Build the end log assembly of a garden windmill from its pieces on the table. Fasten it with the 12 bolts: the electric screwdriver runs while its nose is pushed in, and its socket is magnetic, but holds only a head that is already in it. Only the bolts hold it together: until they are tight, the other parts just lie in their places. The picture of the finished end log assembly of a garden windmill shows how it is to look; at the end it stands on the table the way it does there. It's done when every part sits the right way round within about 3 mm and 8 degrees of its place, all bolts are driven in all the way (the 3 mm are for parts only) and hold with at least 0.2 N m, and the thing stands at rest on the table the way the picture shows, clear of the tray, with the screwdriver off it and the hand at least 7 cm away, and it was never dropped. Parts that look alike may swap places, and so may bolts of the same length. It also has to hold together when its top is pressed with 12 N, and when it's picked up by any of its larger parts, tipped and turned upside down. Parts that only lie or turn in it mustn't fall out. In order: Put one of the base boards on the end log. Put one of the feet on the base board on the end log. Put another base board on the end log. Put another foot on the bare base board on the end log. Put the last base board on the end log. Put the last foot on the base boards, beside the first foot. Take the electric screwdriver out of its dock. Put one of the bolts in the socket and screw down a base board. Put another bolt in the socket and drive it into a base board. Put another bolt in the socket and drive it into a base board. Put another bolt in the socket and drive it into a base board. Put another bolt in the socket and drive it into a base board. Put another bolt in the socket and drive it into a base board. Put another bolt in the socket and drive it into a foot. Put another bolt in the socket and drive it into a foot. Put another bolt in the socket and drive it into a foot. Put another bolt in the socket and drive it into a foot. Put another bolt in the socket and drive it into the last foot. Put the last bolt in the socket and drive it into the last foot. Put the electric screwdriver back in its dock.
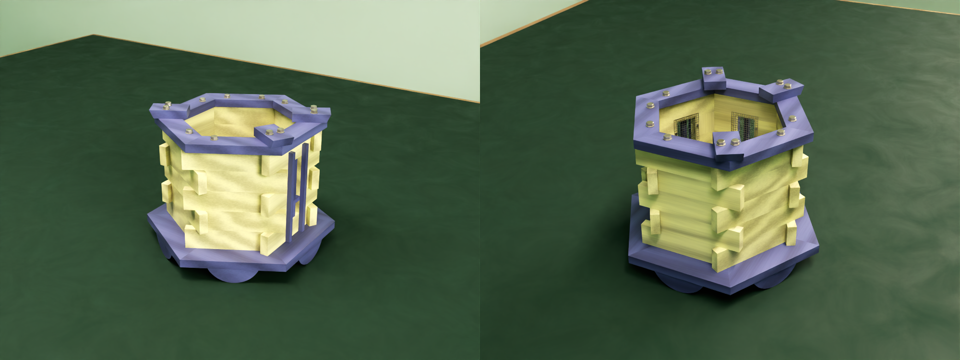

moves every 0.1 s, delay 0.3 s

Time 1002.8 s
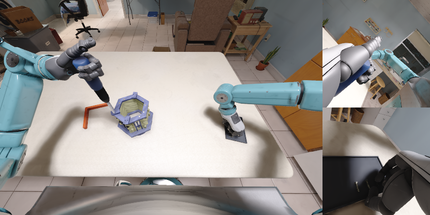C555 R587629307514599508547500412006t518532606i518562608m506544574e611546286 L461541297564498423423499436000t566405580i522453581m505460577e389582261 E500555

hold
hold
hold
hold
L500501500i500500497m500499498
L500503500m500499497
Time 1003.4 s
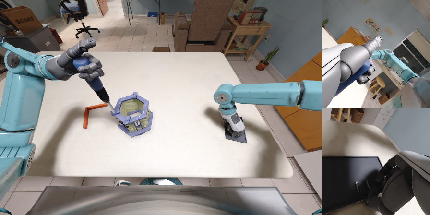C555 R587630307514599508547500412006t518532606i518562608m506544574e611546287 L461541297564498423423499436000t566405580i522453581m505460577e393585262 E500555

L500506500
L500506500i500501495m500500494
L500505500
hold
L500505501
L500505501
L500506501
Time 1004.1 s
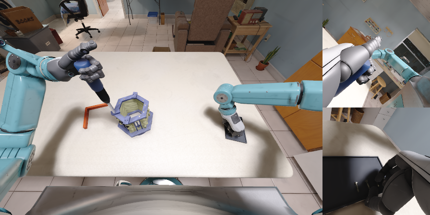C555 R587630307514599508547500412006t518532606i518562608m506544574e611546287 L461542297564499423423500436000t566405580i522454581m505460576e393585262 E500555

hold
hold
L500506501
hold
hold
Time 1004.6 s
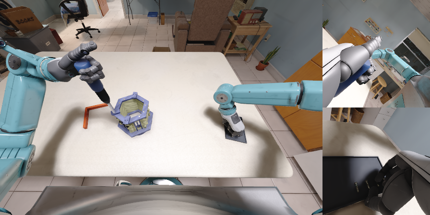C555 R587630307514599508547500412006t518532606i518562608m506544574e611546287 L461543297564500423423500436000t567406580i522454581m505460576e392585262 E500555

L500506502
hold
hold
L500506501
hold
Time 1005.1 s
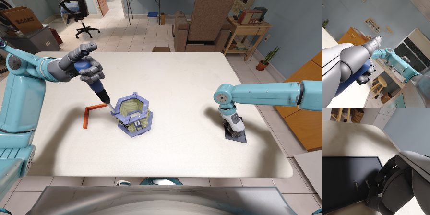C555 R587630307514599508547500412006t518532606i518562608m506544574e611546287 L461543297564501423423500436000t567406580i522454581m505460576e392585262 E500555

L500506502
L500506502
hold
L500506501
hold
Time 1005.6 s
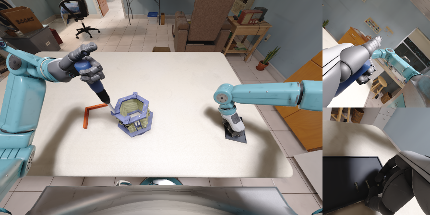C555 R587630307514599508547500412006t518532606i518562608m506544574e611546287 L461543297564501423423500436000t567406580i522454581m505460576e392585262 E500555

L500507502
hold
hold
L500506501
hold
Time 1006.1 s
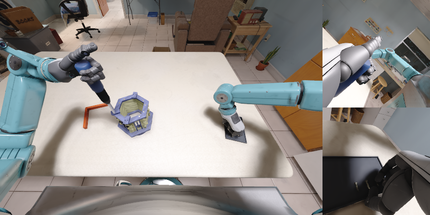C555 R587630307514599508547500412006t518532606i518562608m506544574e611546287 L461543297564501423423500436000t567406580i522454581m505460576e392585262 E500555

hold
L500506502
hold
hold
L500507501
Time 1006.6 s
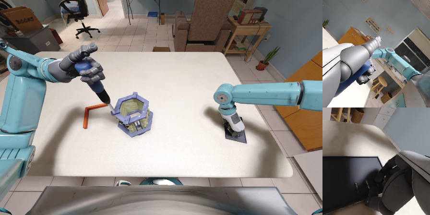C555 R587630307514599508547500412006t518532606i518562608m506544574e611546287 L461544297564501423423500436000t567406580i522454581m505460576e392585262 E500555

hold
hold
L500506502
hold
L500506502
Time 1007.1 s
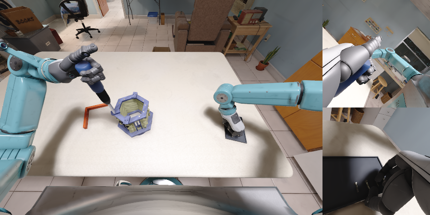C555 R587630307514599508547500412006t518532606i518562608m506544574e611546287 L461544297564501423423500436000t567406580i522454581m505460576e392586262 E500555

L500507502
hold
hold
hold
hold
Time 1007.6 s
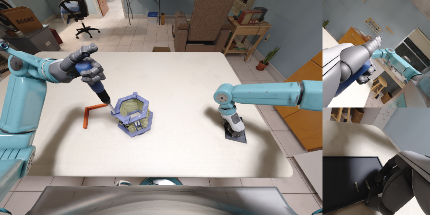C555 R587630307514599508547500412006t518532606i518562608m506544574e611546287 L461544297564501424424500436000t567406580i522453581m505460577e392586261 E500555

hold
hold
hold
hold
hold
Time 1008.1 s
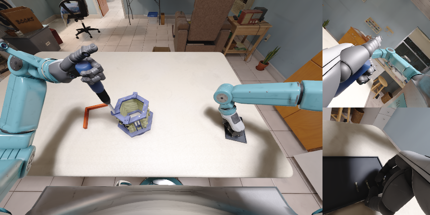C555 R587630307514599508547500412006t518532606i518562608m506544574e611546287 L461544297564501423423500436000t567406580i522454581m505460576e392585262 E500555

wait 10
Le508510497
hold
hold
hold
L500503501
L501500501497500500500
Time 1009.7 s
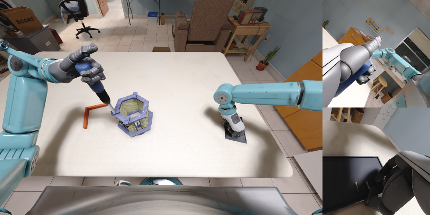C555 R587629307514599508547500412006t518532606i518562608m506544574e611546287 L461544297564501423423500436000t567406580i522454581m505460576e394587262 E500555

L510500501497500504500
L521502501498500510500
L529505500499500514500
L533508500499499517500
L533511500500499518500
L530513500500499517500
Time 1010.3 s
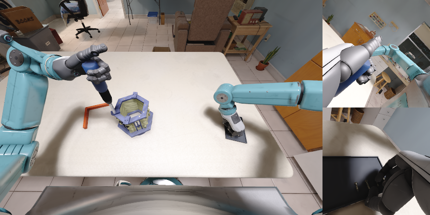C555 R587629307514599508547500412006t518532606i518562608m506544574e611546287 L468544297563508423424489436000t567406580i522454581m505460576e394583267 E500555

L520510500500500512500
L509504500
L502497500
L499490500500499499500
L495484500500499493500
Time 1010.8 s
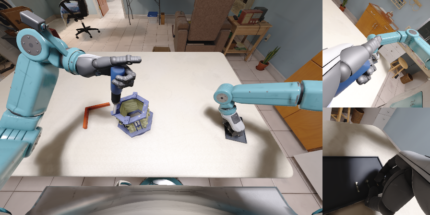C555 R587629307514599508547500412006t518532606i518562608m506544574e611546287 L480549297559523423428471436000t567406580i522454581m505460576e396577275 E500555

L490481500500500486500
L487481500500500482500
L486480500500500482500
L487481501500500483500
L488483501500500486500
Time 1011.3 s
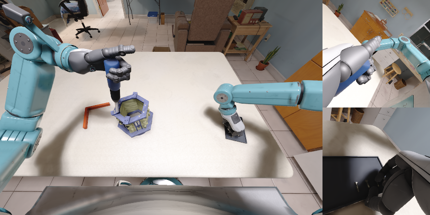C555 R587629307514599508547500412006t518532606i518562608m506544574e611546286 L478542296563514423426481436000t566405580i522454580m505460576e396578274 E500555

L492490500500500491500
L497496500
hold
hold
hold
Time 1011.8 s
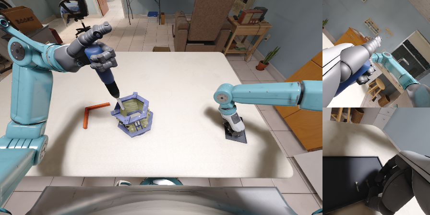C555 R587629306514599508547500412006t518532606i518562608m506544574e611546286 L472534297565498424424499435000t566405580i522454580m505460576e398585270 E500555

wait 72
R502500500
R504500500
R505500500
R504500500
R503500500
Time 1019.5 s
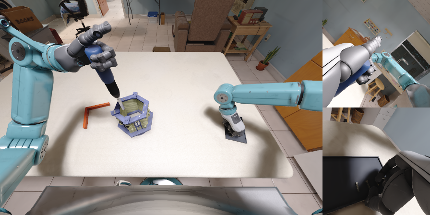C555 R588630307514599508547500412006t518532606i518562608m506544574e612546286 L472534297564498424424499436000t566405580i522454580m505460576e398585270 E500555

R503500500
R502501500
R501503500
R500505500
R499505500
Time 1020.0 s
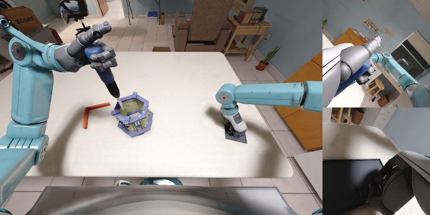C555 R590630307514599508547500412006t518532606i518562608m506544574e613545285 L472534297564498424424499436000t566405580i522454580m505460576e398585270 E500555

R499503500
hold
R500501500
Rt500500501
hold
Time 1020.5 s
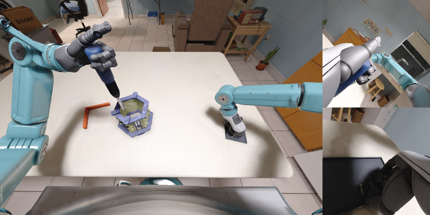C555 R590631307514599508547500412006t518532606i518562608m506544574e612546286 L472534297564498424424499436000t566405580i522454580m505460576e398585270 E500555

hold
Rt500499501
Rt499498502
hold
hold
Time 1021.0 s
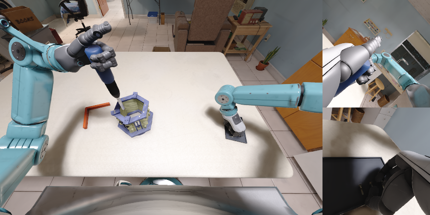C555 R589631307514599508547500412005t518533606i518562608m506544574e612546286 L472534297564498424424499436000t566405580i522454580m505460576e399585270 E500555

R501501499
R502501498
R502501497
R502501497t501498501
R502501498
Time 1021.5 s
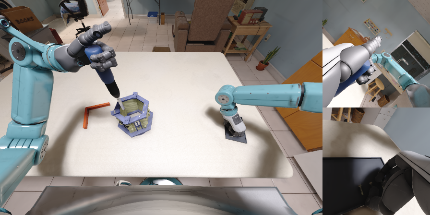C555 R590631306514599508547500412006t517532606i518562608m506544574e613546285 L472534297564498424424499436000t566405580i522454580m505460576e399585270 E500555

R502501498
R502501498
Rt500500501i500498500
Rt500501500
Rt500504499i500497499m500500498
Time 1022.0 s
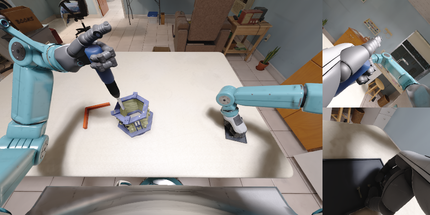C555 R590631305514599508548500412007t518531607i518562608m506544574e613546285 L472534297564498424424499436000t566405580i522454580m505460576e399585270 E500555

Rt501507497i501495497m500500497
Rt501505498i501496498m500500497
Rt500504499m500500497
Ri500498500m500500497
Rt500502500i500498500m500500497
